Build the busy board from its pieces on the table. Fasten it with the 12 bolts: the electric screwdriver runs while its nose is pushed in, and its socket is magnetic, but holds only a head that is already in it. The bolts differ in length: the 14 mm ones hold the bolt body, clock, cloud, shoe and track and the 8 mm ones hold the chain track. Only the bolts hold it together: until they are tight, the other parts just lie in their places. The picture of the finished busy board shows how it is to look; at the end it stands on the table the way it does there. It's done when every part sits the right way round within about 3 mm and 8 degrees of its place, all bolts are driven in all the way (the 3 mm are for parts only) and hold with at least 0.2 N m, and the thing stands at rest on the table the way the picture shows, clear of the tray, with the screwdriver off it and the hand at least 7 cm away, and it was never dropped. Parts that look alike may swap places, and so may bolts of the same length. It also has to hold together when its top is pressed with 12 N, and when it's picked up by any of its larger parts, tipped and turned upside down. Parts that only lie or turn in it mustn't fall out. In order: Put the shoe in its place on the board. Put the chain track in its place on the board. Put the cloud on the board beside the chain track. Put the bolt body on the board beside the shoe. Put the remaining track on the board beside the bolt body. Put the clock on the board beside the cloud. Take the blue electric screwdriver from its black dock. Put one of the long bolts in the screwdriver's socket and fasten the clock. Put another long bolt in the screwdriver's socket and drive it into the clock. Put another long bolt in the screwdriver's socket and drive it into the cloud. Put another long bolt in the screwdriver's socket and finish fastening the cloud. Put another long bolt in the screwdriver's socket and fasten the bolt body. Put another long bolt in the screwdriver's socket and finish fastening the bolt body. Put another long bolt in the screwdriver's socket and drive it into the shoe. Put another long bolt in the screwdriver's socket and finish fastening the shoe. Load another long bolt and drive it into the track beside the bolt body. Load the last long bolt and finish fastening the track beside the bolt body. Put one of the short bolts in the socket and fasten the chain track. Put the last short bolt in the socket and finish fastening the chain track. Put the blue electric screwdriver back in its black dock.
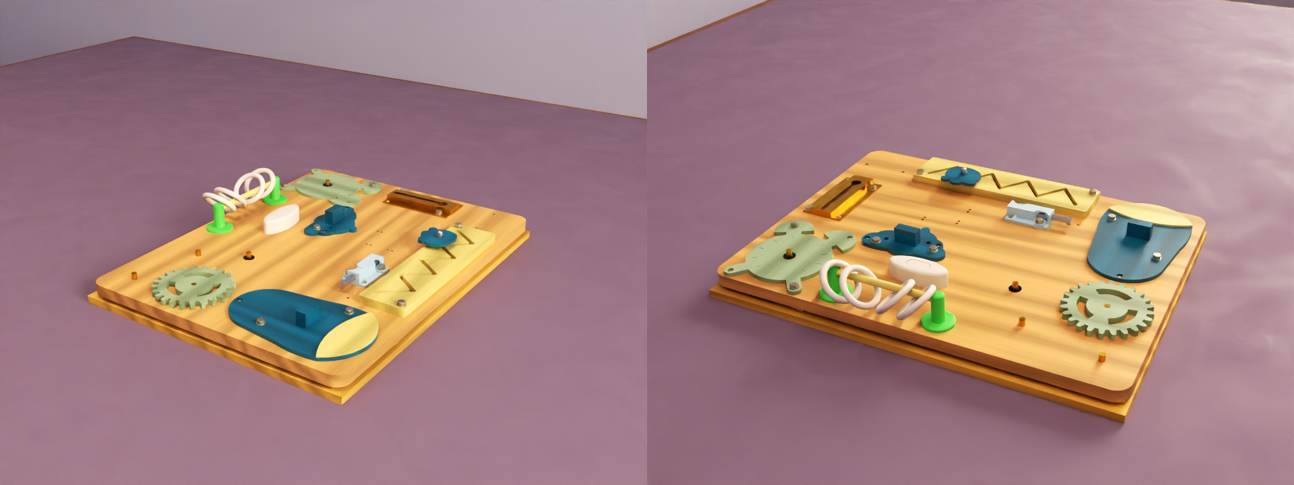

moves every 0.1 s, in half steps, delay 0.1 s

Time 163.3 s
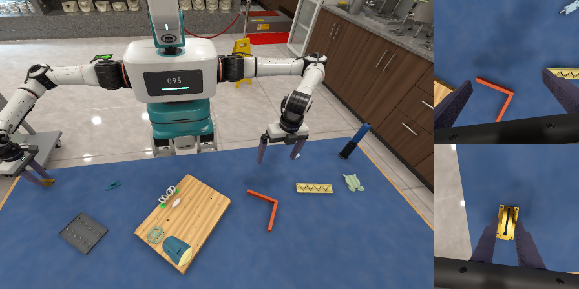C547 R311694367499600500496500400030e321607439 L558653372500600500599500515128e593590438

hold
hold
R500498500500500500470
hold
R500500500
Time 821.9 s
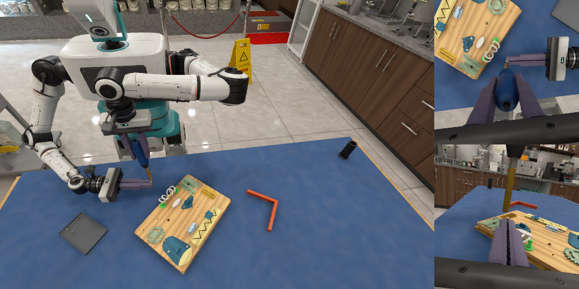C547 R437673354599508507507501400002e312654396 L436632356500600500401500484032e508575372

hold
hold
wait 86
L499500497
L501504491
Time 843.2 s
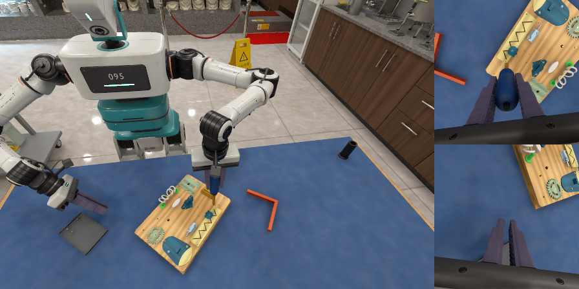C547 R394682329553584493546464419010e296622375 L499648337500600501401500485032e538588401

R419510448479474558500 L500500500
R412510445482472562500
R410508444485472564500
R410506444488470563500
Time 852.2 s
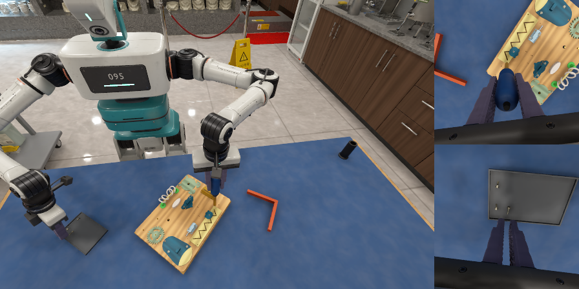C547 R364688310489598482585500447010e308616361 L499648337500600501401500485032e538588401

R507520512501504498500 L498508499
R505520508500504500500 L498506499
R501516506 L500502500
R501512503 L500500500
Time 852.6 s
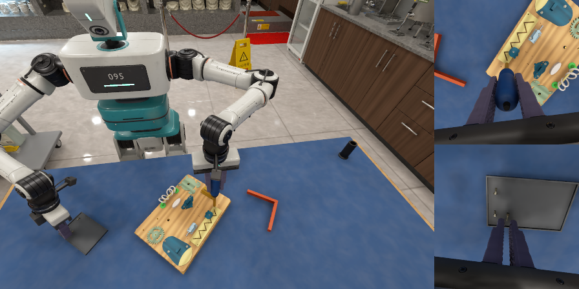C547 R366692312489598482584500445010e308618361 L499650336500600501401500485032e538589400

R500508500 L500502500
R500506500 L500502500
R500504500500500500503 L500502500
R500502500500500500503 L500502500
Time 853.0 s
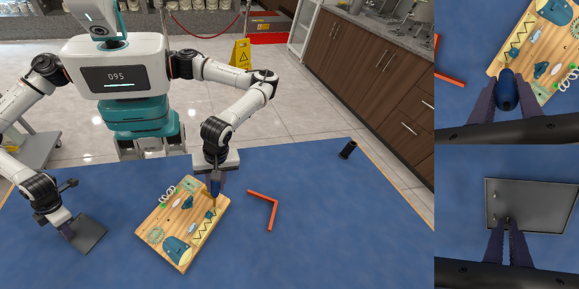C547 R366694312489598482584500445010e309619361 L499651336500600501401500485032e538589400

R499500502500500500503 L500502500
R501500503500500500503
R500500500500500500503
R502500501500500500494
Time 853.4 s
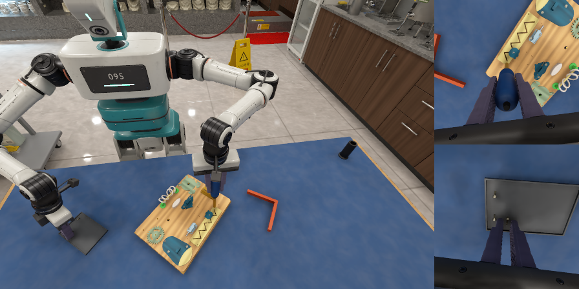C547 R366694312488598482584500445013e309619361 L499651336500600501401500485032e538589400

R501500503501500498500
R501500503505500496500
R501502503512500493500
R502502501514500490500
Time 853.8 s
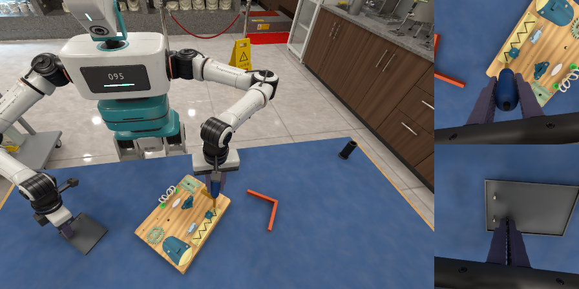C547 R366694313490598485584500445004e308619361 L499651336500600501401500485032e538589400

R501500498516500489500
R498502499516500489500
R502502501515500491500
R502500504509500494500
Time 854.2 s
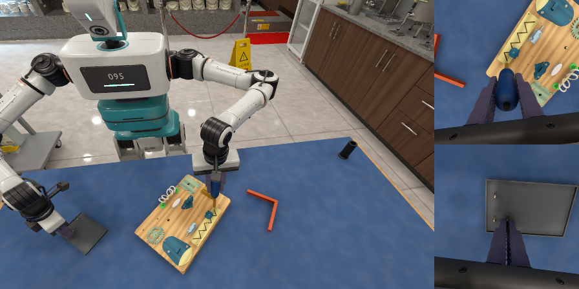C547 R366694313498600497584500445004e309618361 L499651336500600501401500485032e538589400

R502500504
hold
hold
R500500500500500500495
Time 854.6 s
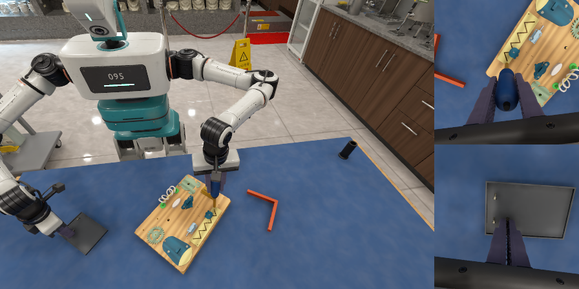C547 R366694313500600500584500445004e309618361 L499651336500600501401500485032e538589400

hold
hold
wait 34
R500498500
R500490500 L500502500
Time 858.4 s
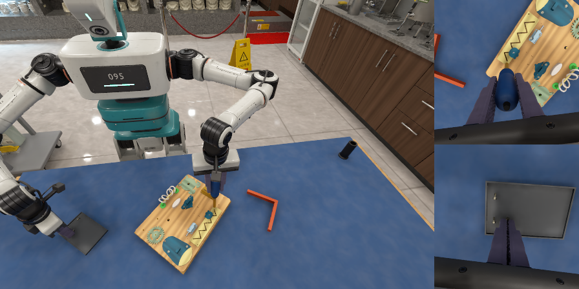C547 R366694313500600500584500445002e309618361 L499651336500600501401500485032e538589400

R503478502499502497500 L500506500
R515462507502508489500 L500508500
R531456518504514479500 L500508500
R558466532508522465500 L500510500
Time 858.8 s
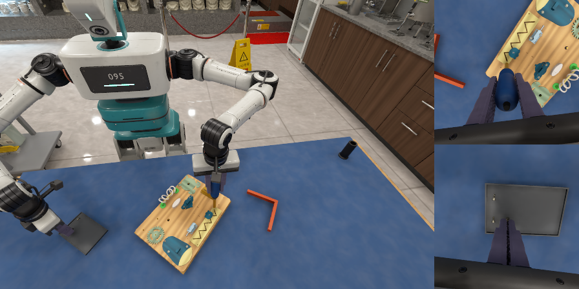C547 R369688314506600500581495442002e306617362 L499652336500600501401500485032e538590400

R569482540512524460500 L500510500
R556490531509518468500
R539494520506514475500
R537496519507512478500 L500508500
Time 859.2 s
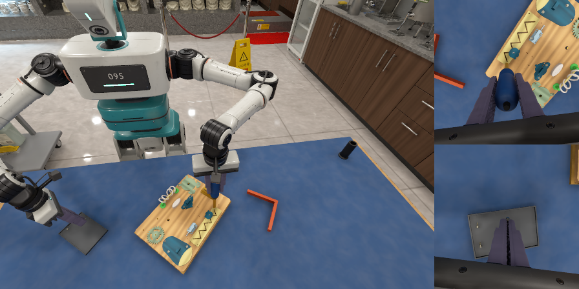C547 R381684321531595503568480430002e302619367 L499653336500600501401501485032e538590400

R548496526510514473500
R569492540515522462500
R584488547518526454500 L500508500
R577488543518522457500
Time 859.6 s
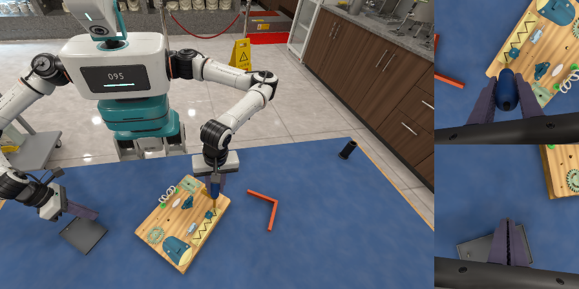C547 R394683329553584506552473419002e299624373 L499653336500600501401501485032e538590400

R559490533517516466500 L500508500
R540492523512510477500
R533494519509508482500 L500508500
R546492525515510474500
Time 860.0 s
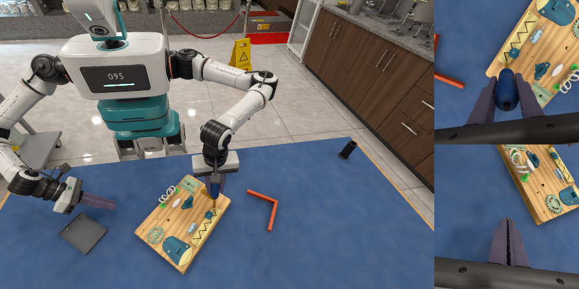C547 R406680335572569507536472411002e298629377 L499653336500600501401501485032e538590400

R566488538521514464500 L500508500
R579482546529516455500
R587480554533516450500
R587480554534514448500 L500508500
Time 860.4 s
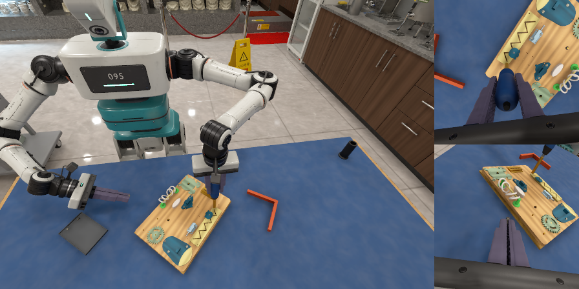C547 R421677344589544509519482404002e302640385 L499653336500600501401501485032e538590400

R578480548533512452500
R560486536527508462500
R539492525518506476500 L499508502
R518496512508504488500 L500508500
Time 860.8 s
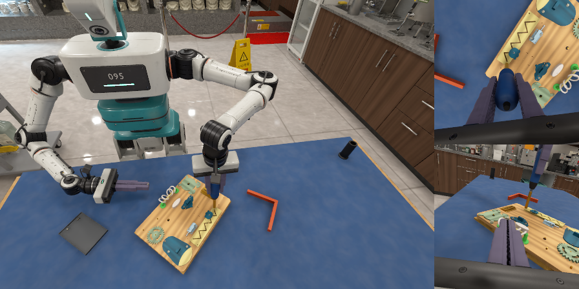C547 R436673354599511508508499400002e312653396 L499653336501600501401501485032e538590400

L500508500
hold
hold
R500500500 L500508500
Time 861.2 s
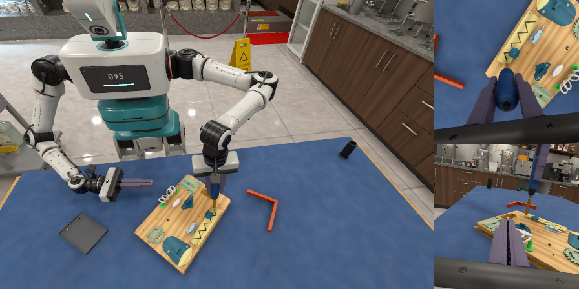C547 R437673354599508507507501400002e313654397 L499654336501600501401501484032e538590400

hold
L500508500
hold
hold
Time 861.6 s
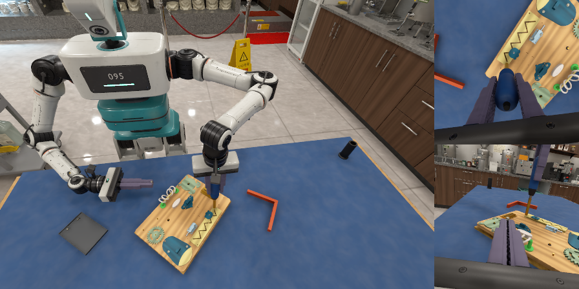C547 R437673355599508507507501400002e313654397 L499654336500600501401501485032e538590400

L500508500
hold
L500508500
hold
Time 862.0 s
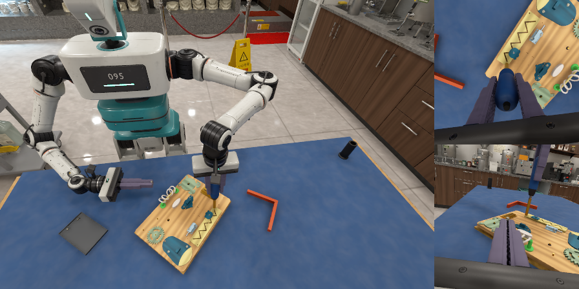C547 R437673355599508507507501400002e313654397 L499654336500600501401501485032e538590400

L500508500
hold
hold
hold
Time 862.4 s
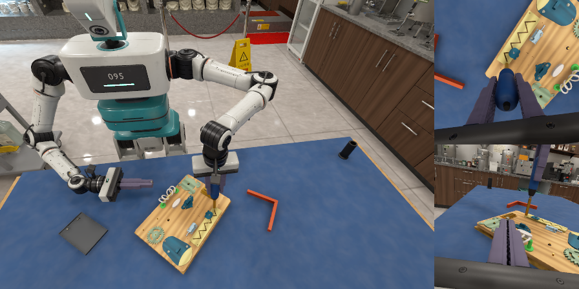C547 R437673355599508507507501400002e313654397 L499654336500600501401501485032e538590400

hold
hold
hold
hold
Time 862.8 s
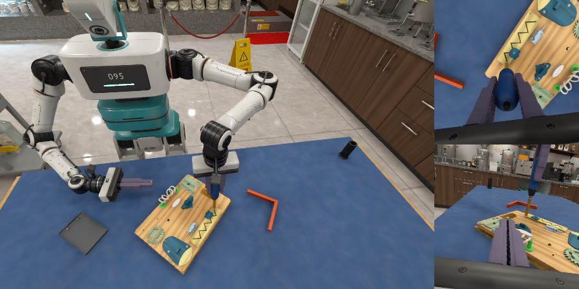C547 R437673355599508507507501400002e313654397 L499654336500600501401501484032e538590400

hold
hold
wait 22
L500504500499496502500
L500500500499488502500
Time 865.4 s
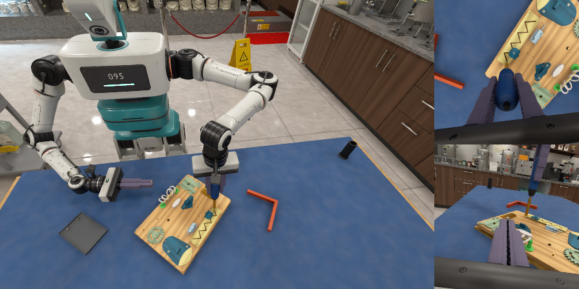C547 R437673355599508507507501400002e313654397 L499654336500600501401500483032e538590400

L498494499500488500500
L498492499500494500500
L500484500e500488500
Re499500494 L500476500
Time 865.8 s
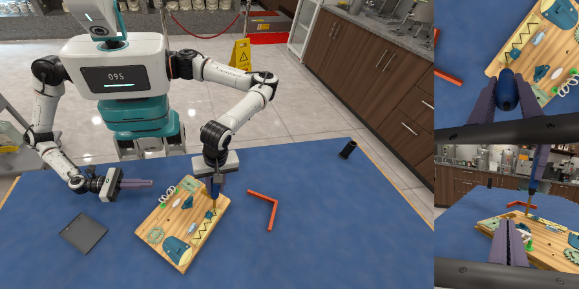C547 R437673354599508507507501400002e313654397 L499652336500600501402500478032e538589400

L488472504e498486499
L472468510
L446462517500502500500
L420468525
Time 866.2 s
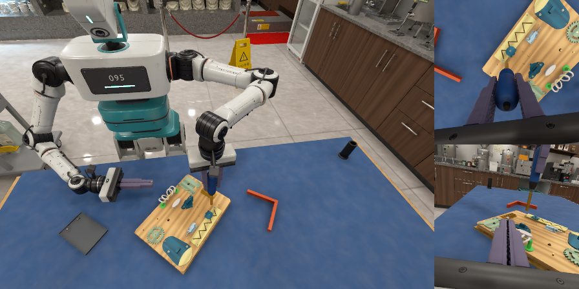C547 R437673354599508507507501400002e312654396 L492646339500600500402500478032e537586399

L406470528500504500500
L402470530
L402472530502502501500
L402472530501502503500
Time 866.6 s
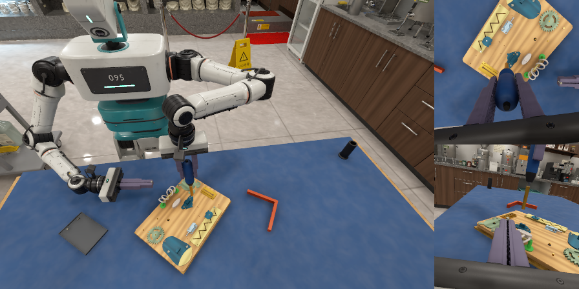C547 R437673354599508507507501400002e312654396 L471640345501600501402501480032e530583390

L401472529501504503500
L402472530
L402470530500504500500e440470452
L405472529
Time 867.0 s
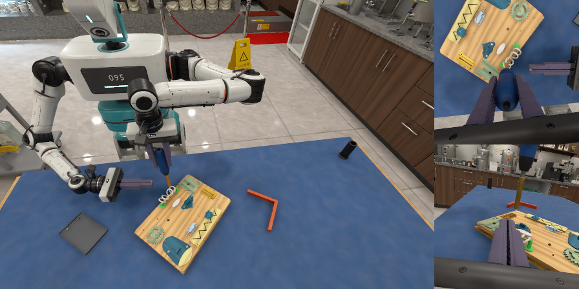C547 R437673354599508507507501400002e312654396 L450633351500600501401500483032e518578379

L419480526
L443494518501502503500
L470502509
L491502503
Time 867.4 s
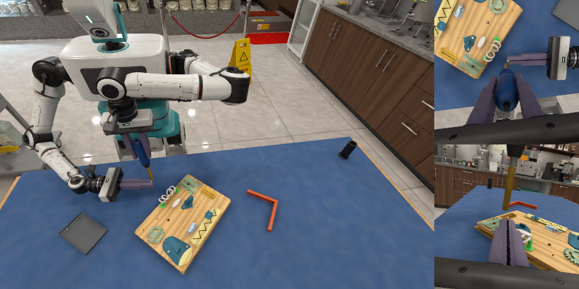C547 R437673354599508507507501400002e312654396 L437632356500600501401500484032e509575373

L498498499500500500500
L500498500
L500498500
hold
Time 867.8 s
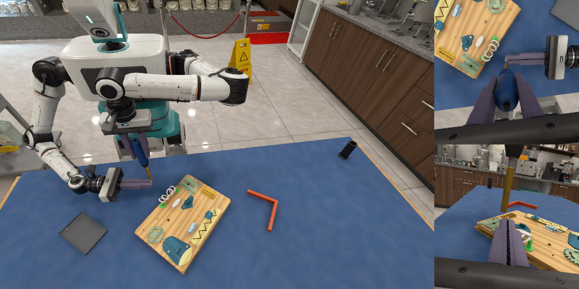C547 R437673354599508507507501400002e312654396 L436632356500600501401500484032e508575372

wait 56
L501498498
L502502494
L503506488
L502506489
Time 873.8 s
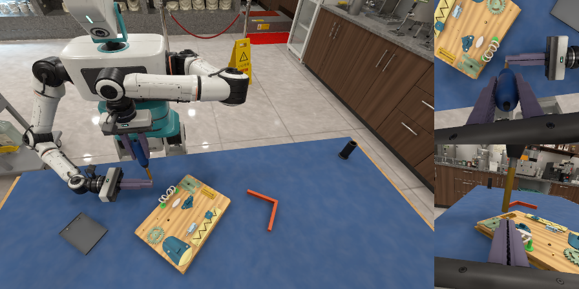C547 R437673354599508507507501400002e312654396 L437632355500600501401500484032e508576372

L502506494
L499504497
L500504500
L499504502
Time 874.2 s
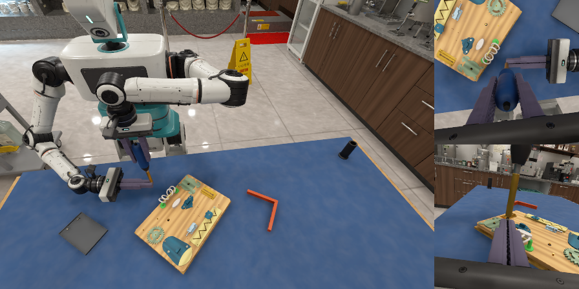C547 R437673354599508507507501400002e312654396 L437634353500600501401500484032e509577372

L499504502
L498506499
R500498500 L498508499
L500510500
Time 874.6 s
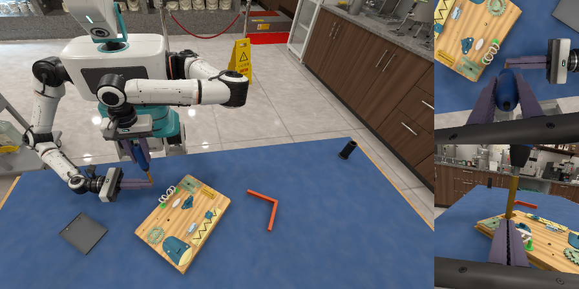C547 R437674354599509507507501400002e312654396 L437635353500600501401500484032e508577372

L502512501
hold
L500506500
hold
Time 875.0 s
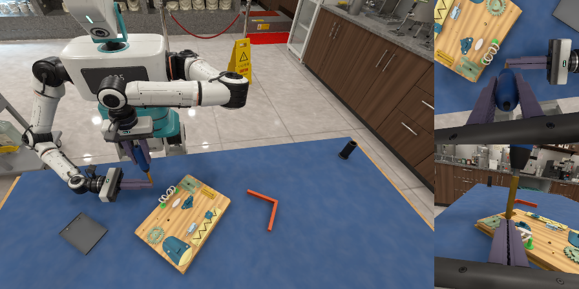C547 R437674354599509507507501400002e312654396 L437636353499600501401499484032e509578372

L500502500
L500498500
L500492500
hold
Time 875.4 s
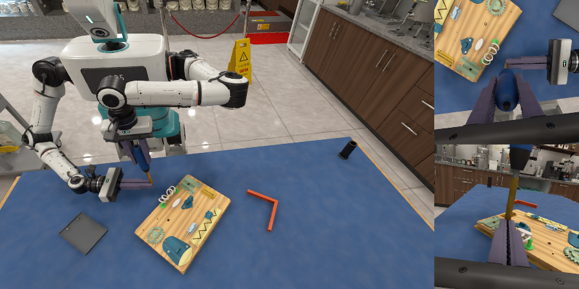C547 R437673354599509507507501400002e312654396 L437635353500600501401500484032e508577372

hold
hold
hold
hold
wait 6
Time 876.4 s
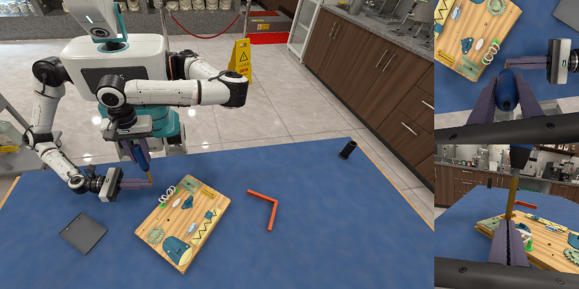C547 R437673354599508507507501400002e312654396 L437635353500600501401500484032e508577372

hold
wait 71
R500500500500498500514
R500500500500498500510
hold
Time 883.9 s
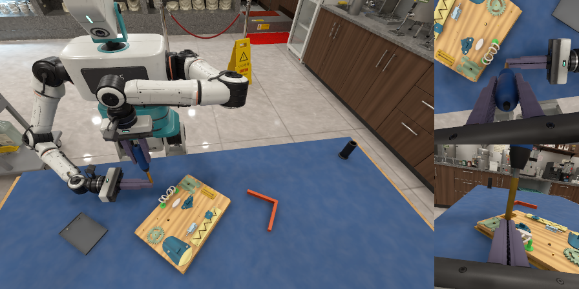C547 R437673354599508508508501400003e312654396 L437635353500600501401500484032e508577372

hold
R497500501 L501492503
R493500500 L501484503
R481500500 L506478494
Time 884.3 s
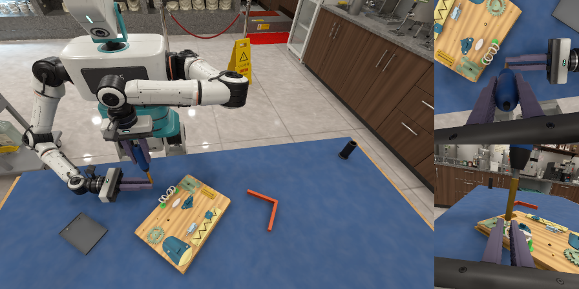C547 R437673354599508508508501400012e312654396 L437634353500600501401500484032e509577372

R471498498 L516474482
R468500494507502504500 L534484462
R474504493518504512500 L553502444
R473508487531508525500 L565516432
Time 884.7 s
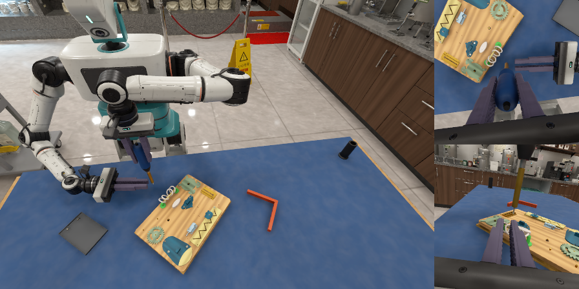C547 R431673354599511507507505400012e306651396 L442631347499600501401500484032e512577374

R460514481545510536500 L568520427
R450516477554514542500 L567520429
R446514477558518547500 L566518431
R445514479558522547500 L566518431e508506505
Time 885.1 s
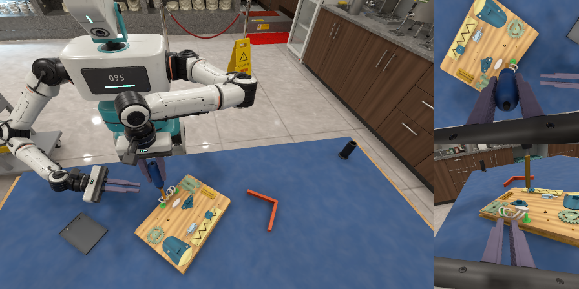C547 R422676349593536506491539408012e296634384 L457636332499600501401500484032e516581376

R443514478555528547500 L565520428
R443514478552532548500 L564518427
R442512475550536549500 L564520430
R441512474545542548500 L564518430
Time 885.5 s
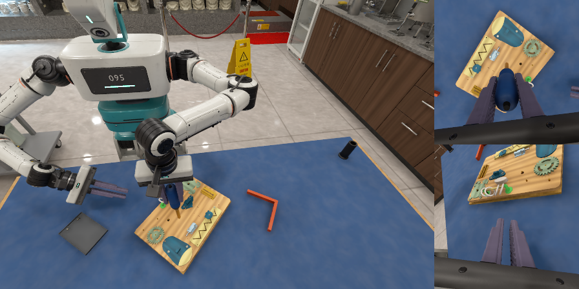C547 R409679344576564508455562436012e294620376 L471640316499600501401499484032e515583376

R440512475541546548500 L563518429
R440512478538548548500 L549520443
R440512478533550548500 L529528466
R439510477528554549500 L513524484497500498500
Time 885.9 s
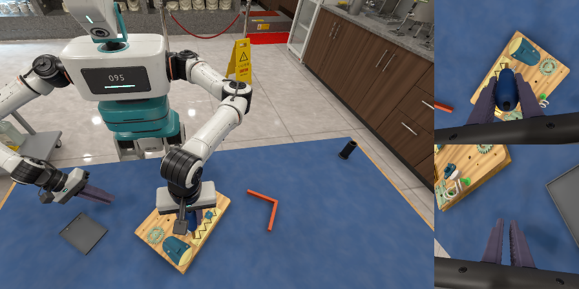C547 R396682339552585508418552476012e296614370 L484645303499600501401499484032e511586372

R438508479523556548500
R436508478519558548500
R436506478512558548500
R439506477507558548500
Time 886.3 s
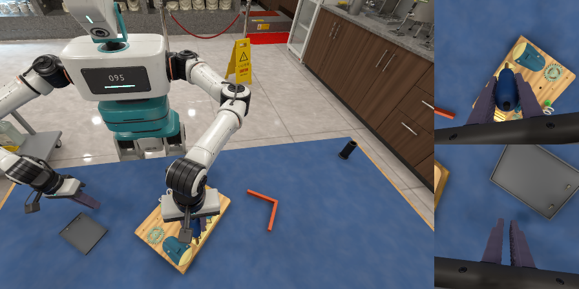C547 R381684334521597507404519522012e302611363 L485648302500600500401500484032e511586373

R440504478505560548500
R450510482503550540500e537492472
R469520489501530524500
R485522497501514513500
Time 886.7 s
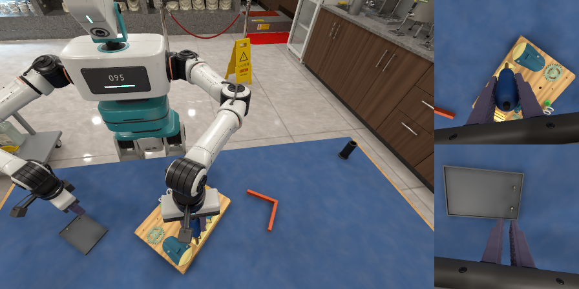C547 R369685329493599507419490558012e308610358 L484648302500600500401500484032e511586372

R494514501
L500498500
hold
hold
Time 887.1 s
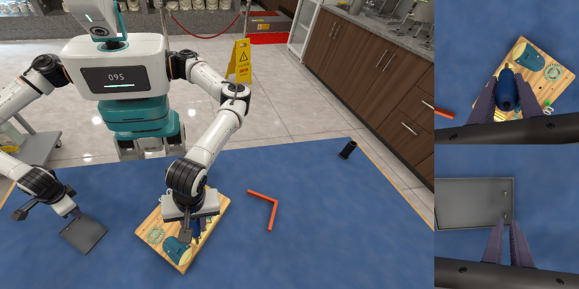C547 R368688329489599508422487561012e309611357 L484648302500600500401500484032e511586372

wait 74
R499502497 L500500500
R497512493 L499506502
R494522491502498501500 L499512502
R494522491 L500508500
